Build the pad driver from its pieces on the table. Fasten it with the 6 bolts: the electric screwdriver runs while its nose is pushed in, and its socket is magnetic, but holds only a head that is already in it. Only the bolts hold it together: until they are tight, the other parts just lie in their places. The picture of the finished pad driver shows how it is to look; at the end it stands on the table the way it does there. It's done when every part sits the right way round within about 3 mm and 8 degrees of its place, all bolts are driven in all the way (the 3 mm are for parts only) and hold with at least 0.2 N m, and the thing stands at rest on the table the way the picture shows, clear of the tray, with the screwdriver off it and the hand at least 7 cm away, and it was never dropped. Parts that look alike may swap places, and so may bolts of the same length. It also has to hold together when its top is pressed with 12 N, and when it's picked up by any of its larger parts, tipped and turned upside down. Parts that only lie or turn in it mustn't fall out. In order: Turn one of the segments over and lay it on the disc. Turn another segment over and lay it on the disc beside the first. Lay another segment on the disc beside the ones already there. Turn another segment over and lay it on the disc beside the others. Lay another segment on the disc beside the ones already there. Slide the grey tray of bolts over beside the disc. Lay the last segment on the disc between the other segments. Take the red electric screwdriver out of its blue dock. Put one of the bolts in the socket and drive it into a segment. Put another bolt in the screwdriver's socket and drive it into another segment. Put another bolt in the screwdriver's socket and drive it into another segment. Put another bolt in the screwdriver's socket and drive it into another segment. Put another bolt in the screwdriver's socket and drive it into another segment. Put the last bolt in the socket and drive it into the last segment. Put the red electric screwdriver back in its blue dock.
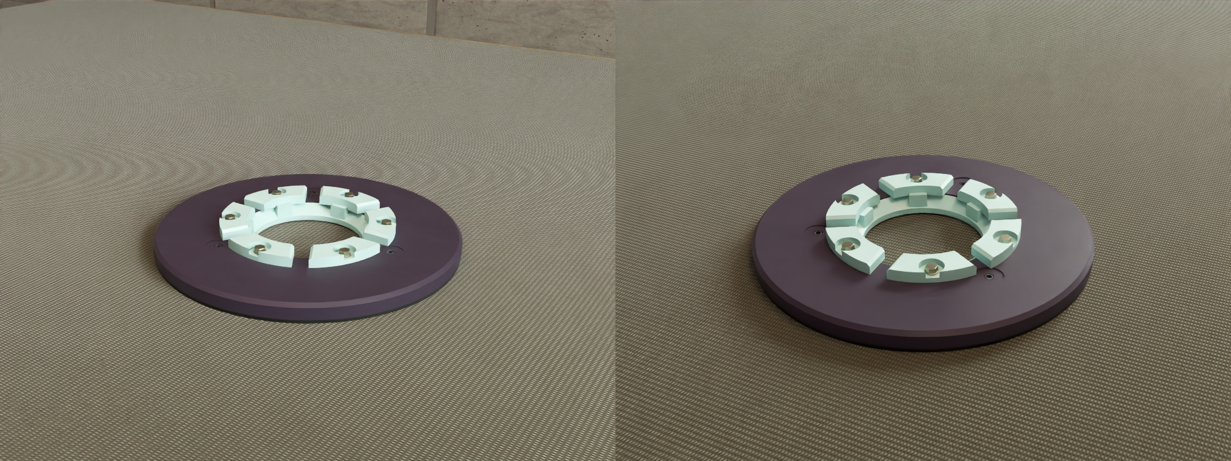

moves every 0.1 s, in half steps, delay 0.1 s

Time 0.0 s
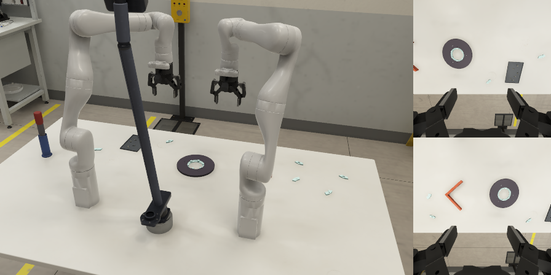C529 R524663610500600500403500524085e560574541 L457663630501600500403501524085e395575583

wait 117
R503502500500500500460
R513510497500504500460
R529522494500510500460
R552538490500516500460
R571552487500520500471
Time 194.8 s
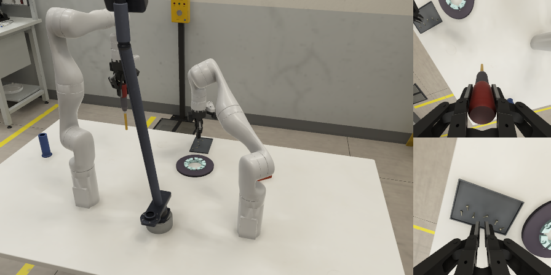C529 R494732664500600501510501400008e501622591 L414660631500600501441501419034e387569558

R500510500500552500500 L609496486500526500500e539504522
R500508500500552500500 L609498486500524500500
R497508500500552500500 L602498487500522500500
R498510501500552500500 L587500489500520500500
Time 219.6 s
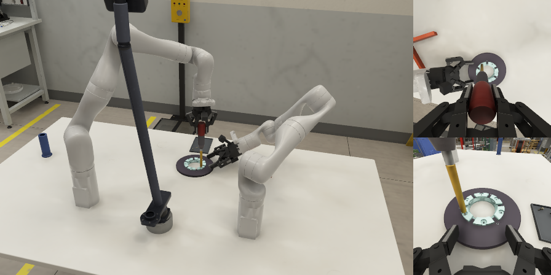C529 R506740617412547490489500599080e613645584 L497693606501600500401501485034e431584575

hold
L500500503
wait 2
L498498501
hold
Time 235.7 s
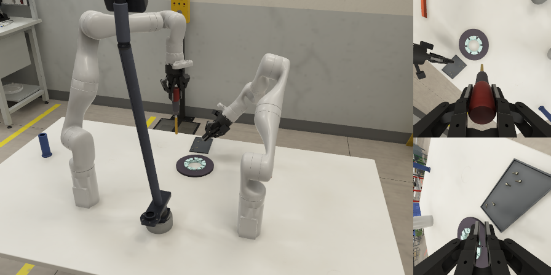C529 R502726649432573494566565538010e567616595 L469660623500600501419501441034e405575578

R490498535476528487500
R487498534478530487500
R486500533478530487500
R487500532480530488500
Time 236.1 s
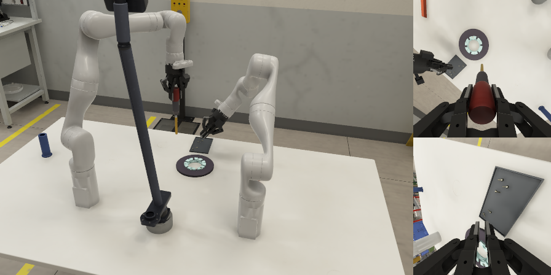C529 R499725657438578494577562511010e557616597 L469660623500600501419501441034e405575578

R489500533480530488500
R489498533481530487500
R487498532481530487500
R490500532481530487500
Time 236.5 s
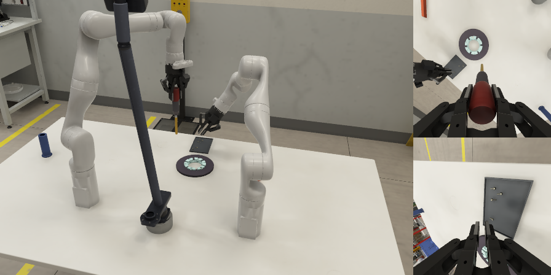C529 R497725663444583496582555484010e548618599 L469660623500600501419501441034e405575578

R489504527481532487500
R489504527483532489500
R491504523483532489500
R495508522484534487500
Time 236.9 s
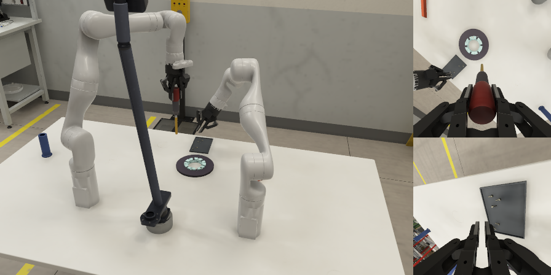C529 R495725669450587496579544458010e539621601 L469660623500600501419501441034e405575578

R490508519484536487500
R491508518484536487500
R494510515484536487500
R495514512484536487500
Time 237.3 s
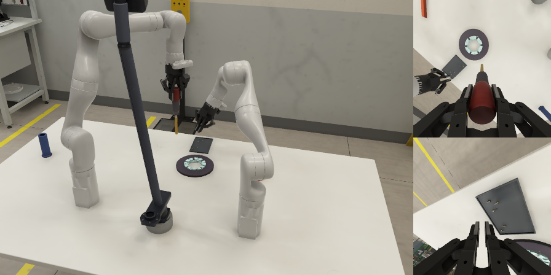C529 R493727673457590497568530433010e532625603 L469660623500600501419501441034e405575578

R496514511485538489500
R496516508487540488500
R498516510488540486500
R495520504487538488500
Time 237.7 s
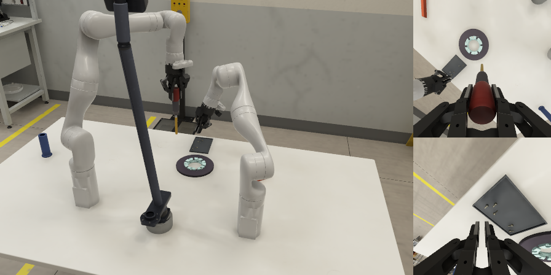C529 R493730675465594499548517414010e526628603 L469660623500600501419501441034e405575578

R501522504487540488500
R501520504488540486500
R500518503491538489500
R500518500492534491500
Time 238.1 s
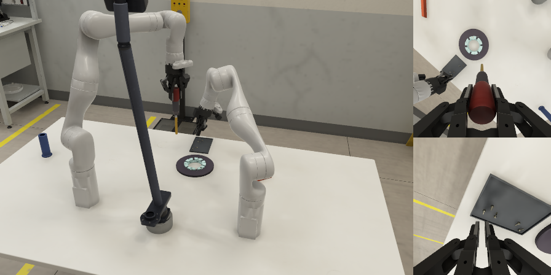C529 R492734676473596499521505402010e519631603 L469660623500600501419501441034e405575578

R506514500495526491500
R497508500496516495500
hold
R502502499499502498500
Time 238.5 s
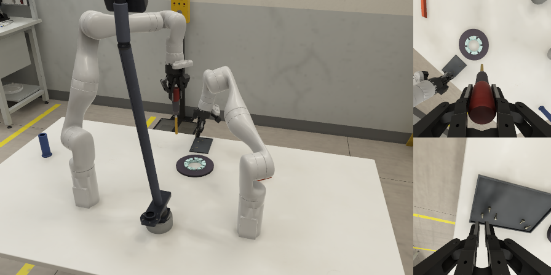C529 R493737676477597499504500400010e515633603 L469660623500600501419501441034e405575578

hold
hold
hold
hold
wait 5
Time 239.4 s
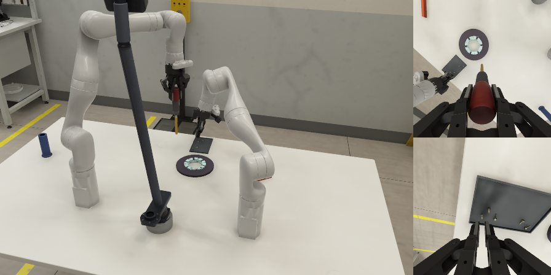C529 R493737676478597499504500400010e515633603 L469660623501600501419501441034e405575578

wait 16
R500502500
R501508502
R501514502
R500516500
R498514501
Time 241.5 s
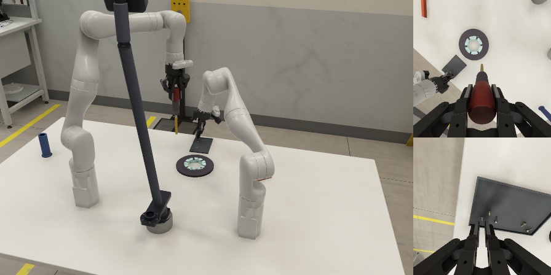C529 R493739676478597499504500400010e515634604 L469660623501600501419501441034e405575578

R499510498
R499508498
R500502500
R500502500
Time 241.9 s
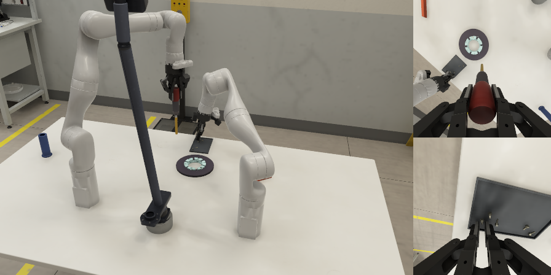C529 R493741676478597499504500400010e515635604 L469660623501600501419501441034e405575578

hold
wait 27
R500502500500498500495
hold
R500502500500500500500
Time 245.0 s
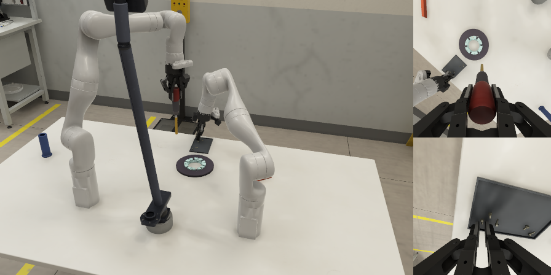C529 R493741676478597499505500400010e515635604 L469660623501600501419501441034e405575578

hold
hold
hold
R500500500501498502500
R500490500503490503500
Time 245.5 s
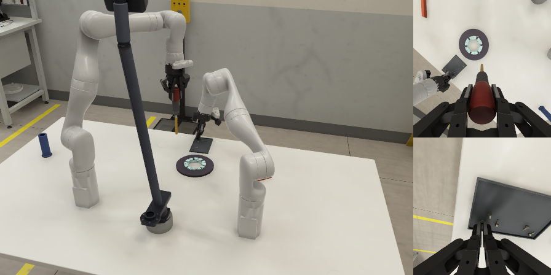C529 R493741676478597499505500400002e515635604 L469660623501600501419501441034e405575578

R500478500505480506500
R497462500508468509500
R500456497510462512500
R504458492512458514500
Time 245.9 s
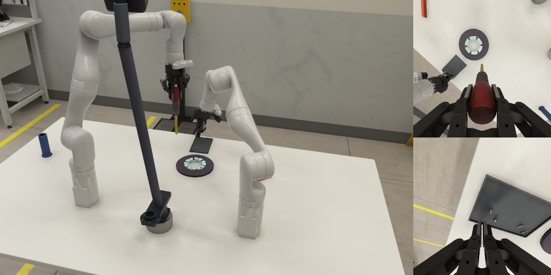C529 R493736676473596499523505403002e518632603 L469660623501600501419501441034e405575578

R508462488512458514500
R508468485512460514500e530472493
R510472484512462514500
R512476480513464512500
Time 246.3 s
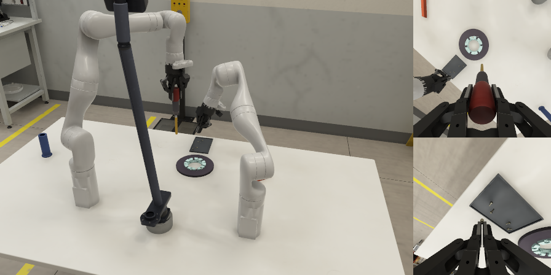C529 R494728673463593498552519417002e527624602 L469660623501600501419501441034e405575578

R516480476514464514500
R515486471514464514500
R520490470513466512500
R518492469515468511500
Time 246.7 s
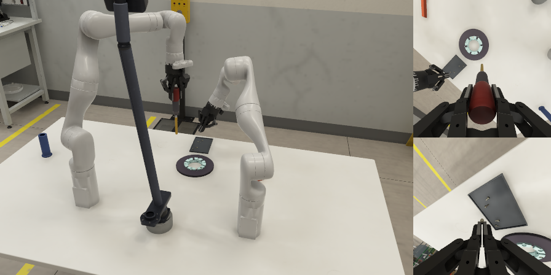C529 R497725668456590497568531433002e533620600 L469660623501600501419501441034e405575578

R521494466516468513500
R520496465516468513500
R523496465516470513500
R520496465516470513500
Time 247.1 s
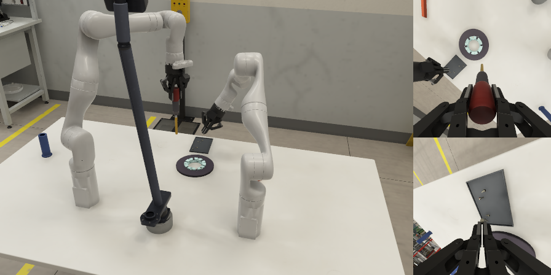C529 R502724661449586496578544455002e542614597 L469660623501600501419501441034e405575578

R524496467519470513500
R523496465519468513500
R524496464519468513500
R524496464520470514500
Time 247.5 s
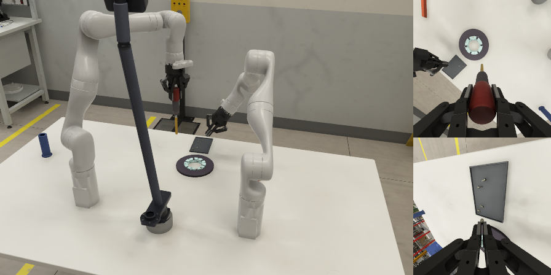C529 R506723654442582495581556481002e552611594 L469660623501600501419501441034e405575578

R523498462520470514500
R524496464522470513500
R521494463522470513500
R524496464524472513500
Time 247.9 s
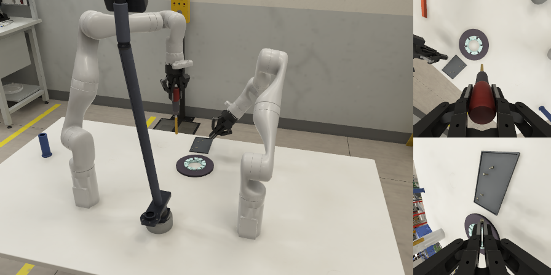C529 R512722645435576494575565512002e566609590 L469660623501600501419501441034e405575578

R521498463524472513500
R524498464524470513500
R524496464524470516500
R526496462526472515500
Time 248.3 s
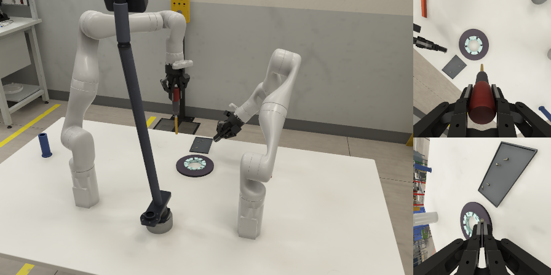C529 R517721637429570493563567540002e578610586 L469660623501600501419501441034e405575578

R525496461527472516500 L504498499
R522496461529472515500 L519498497
R523500465530472517500e551514480 L539498493
R513496466531472518500 L563498488
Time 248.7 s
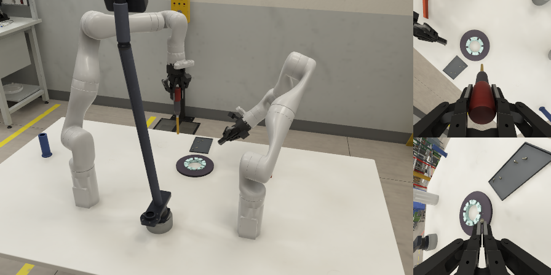C529 R521720629423563493544561565002e590612581 L473660622501600501419501441034e407576579

R511498467533472517500 L585496486
R504498471535472517500 L596496484
R498500473535472517500 L598496483
R491500477537474519500 L599496484500500500500
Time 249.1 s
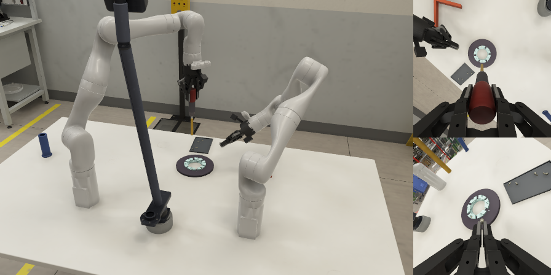C529 R522720623418557492525548584002e598615578 L489659619500600500419500441034e418580583

R486500480540474519500 L593498487
R479502484541474520500 L572506489
R474502488542474519500 L550514491
R472504492538478517500 L531520497
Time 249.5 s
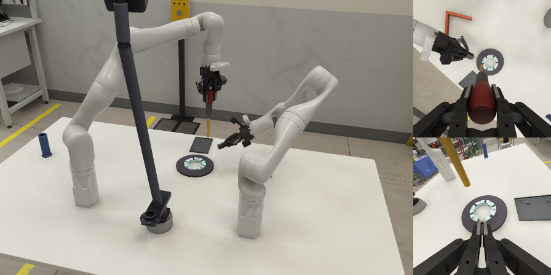C529 R518720619412546490499519598002e610626576 L508661616500600500419500441034e437591587

R475502495531484515500 L519524497
R482500497520490512500 L510524499
R489498499512494505500 L503520497e502498493
R494500500 L500514500
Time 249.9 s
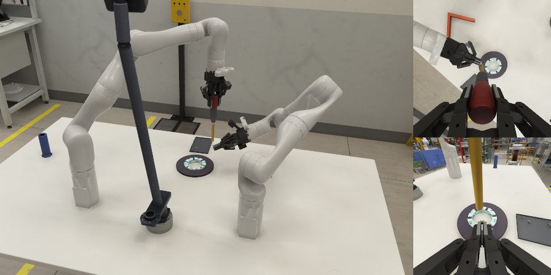C529 R514720618409540490490502599002e614632577 L511665616500600500419500441034e438593588

L498508501
R499500498500500500500
hold
hold
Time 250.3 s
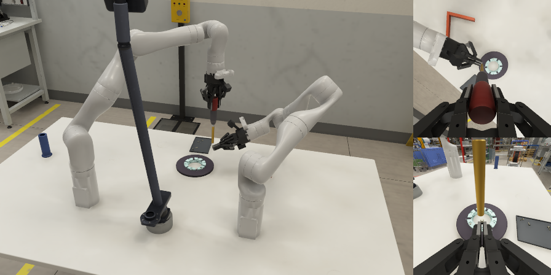C529 R514720618409541490489500599002e614633577 L510667616500600500419500441034e438592587

hold
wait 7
L500504500
L501512502
L500514503
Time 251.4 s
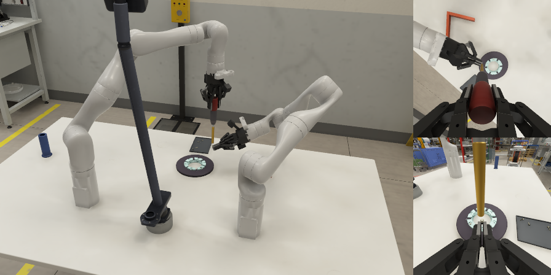C529 R514720618409541490489500599002e614633577 L511668616500600500419500441034e438592587

L500510503
L500506500
L500506500
L500506500
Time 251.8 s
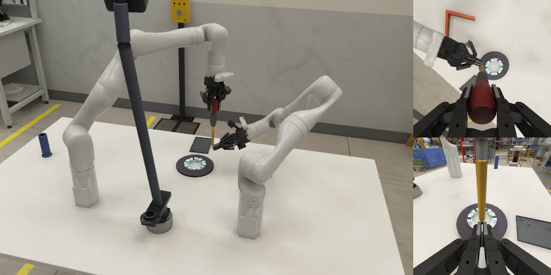C529 R514720618409541490489500599002e614633577 L511671617500600500419500441034e438592587

hold
R500498500
R500498500501500502500 L501500502
L500500503
L497502500
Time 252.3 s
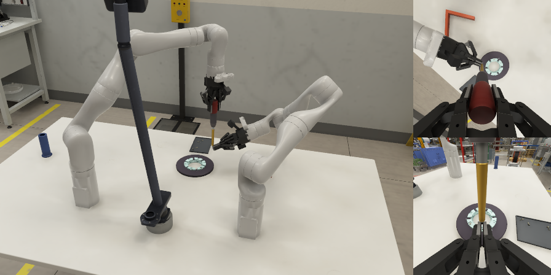C529 R514720618409541490489500599002e614633576 L511671617500600500419500441034e438592587

hold
L500500497
hold
hold
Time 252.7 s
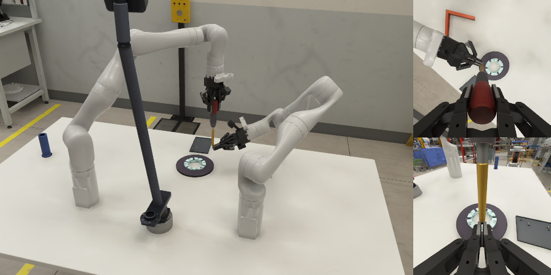C529 R514720618409540490489500599002e615633576 L510671617500600501419501441034e438592587

L503500500
L501500502
L501500502500514500500
L498500501500530500500
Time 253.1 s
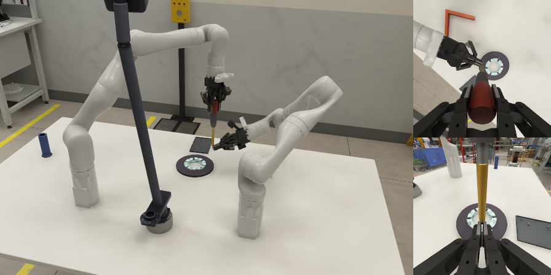C529 R514720618409541490489500599002e615633576 L511671617500600501419500442034e439593587

L498500501500538500500
L498502501500540500500
R500498500 L498502501500540500500
L500500500500540500500
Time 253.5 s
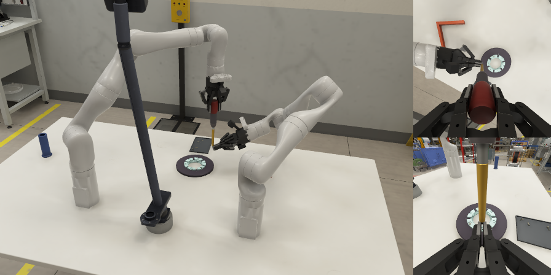C529 R514720618409541490489500599002e615633576 L510671617500600500404501470034e437593589

L500500500500540500500
L500500500500540500500
L500500500500540500500
L501498502500540500500
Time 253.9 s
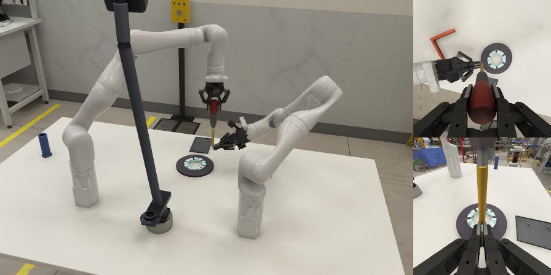C529 R514720618409540490489500599002e614633576 L510671617500600500400500496034e437593590

L501498502500540500500
L500498500500540500500
L500498500500540500500
L500500500500538500500
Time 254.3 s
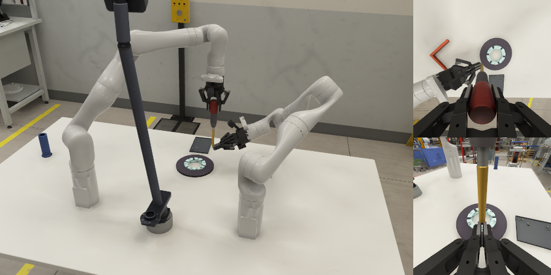C529 R514720618409540490489500599002e615633576 L510671617500600500403500526034e436594592

L498500501500526500500
hold
L500498500
hold
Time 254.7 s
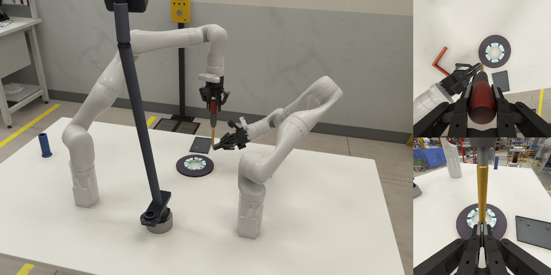C529 R514720618409540490489500599002e615633576 L510671617500600500409500541034e436594593

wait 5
R500500500500500500510
hold
hold
hold
R502502499500500500540
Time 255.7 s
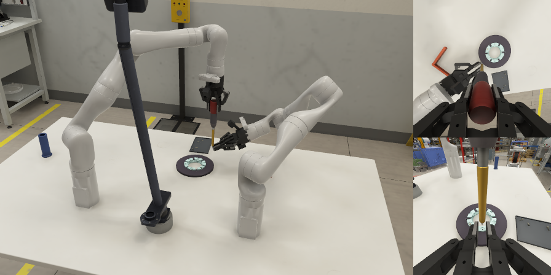C529 R514720618409540490489500599016e615633576 L510672617500600500409500540034e436594593

R504510499500500500540
R507520499500500497540 L499498498
R502530499500500497526 L489502493500496500500
R487536498500500497500 L476504487500490500500
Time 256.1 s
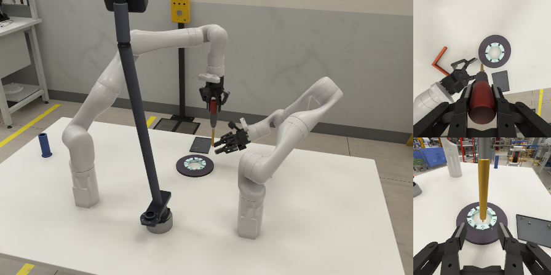C529 R515723618410541490489500599057e615635577 L510672617500600500408500540034e435593593

R461538494499500496500 L461508478500486500500
R438534492500500494500 L447508471500482500500
R433532492 L438512466500478500500
R448536494500500494500 L435516466500476500500
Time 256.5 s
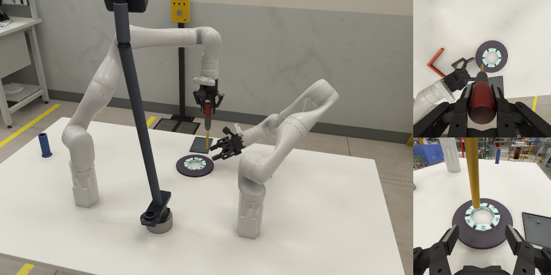C529 R507729617410543490489500599080e612638582 L503674613500600500405500531034e428588590

R469538497500500494500 L443522470500476500500
R486536499502500496500 L454526473500476500500
R500532500 L465530480498478501500
R500522500 L474534485498478501500
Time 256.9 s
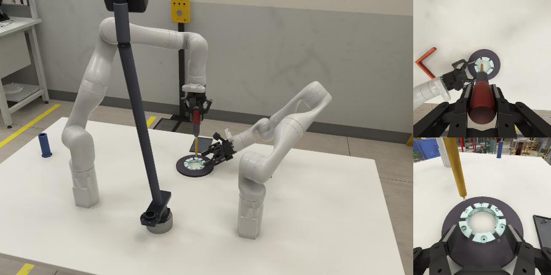C529 R500737616412546490489500599080e609643587 L491679606501600501401500514034e418580584

R501516502 L482536491500478500500
R501512502 L492536494500480500500
L496532495500484500500
R501512502500502497500 L497528497500486500500
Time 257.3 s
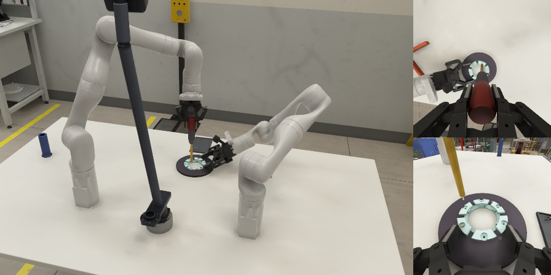C529 R499740616412546490488500599081e609646587 L487688604500600500400500496034e417580583

L500516500500490500500
L500510500500494500500
hold
hold
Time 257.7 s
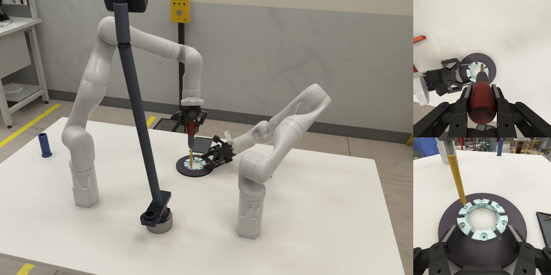C529 R499740616412546490488500599081e609645587 L486692604500600500401500490034e418580583

hold
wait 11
L500502500
L502504499
L502506499
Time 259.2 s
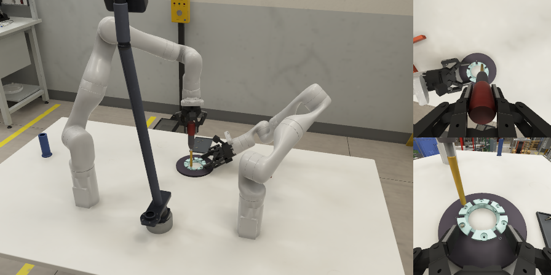C529 R499740616412546490488500599081e609645587 L486692604500600501401500490034e418580583

hold
L500502500
L500502500
L500500503
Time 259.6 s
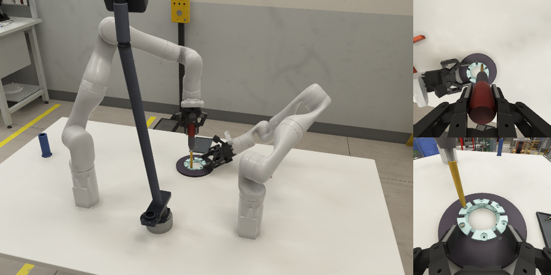C529 R499740616412546490488500599081e609645587 L487693603500600501401500490034e418580583

hold
hold
L501500502
hold
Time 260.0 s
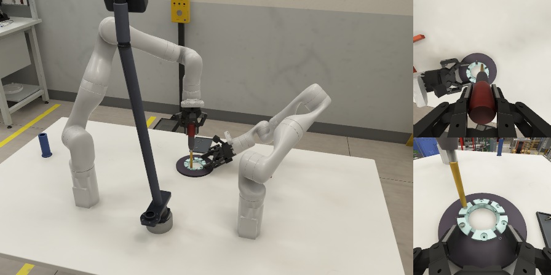C529 R499740616412546490488500599081e609645587 L486693604500600500401500490034e418581583

hold
L501500502
L503500503
L501500502
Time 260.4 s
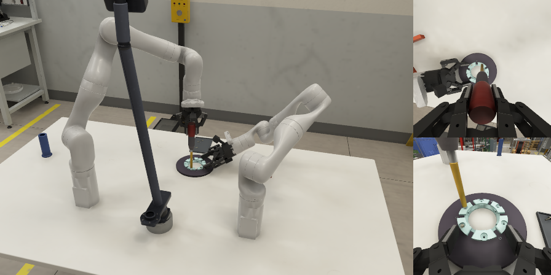C529 R499740616412546490488500599081e609645587 L487693604500600500401500490034e419581584

L500500500
L500500497
L500500497502500499500
hold
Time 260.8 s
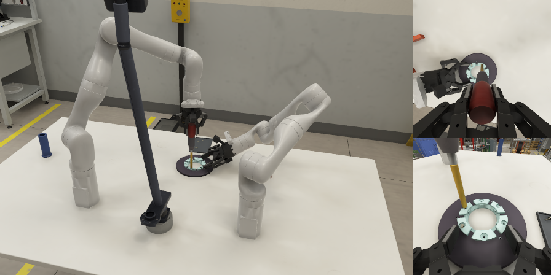C529 R499740616412546490488500599081e609645587 L487694604500600500401500490034e419581584

hold
L500498500
hold
hold
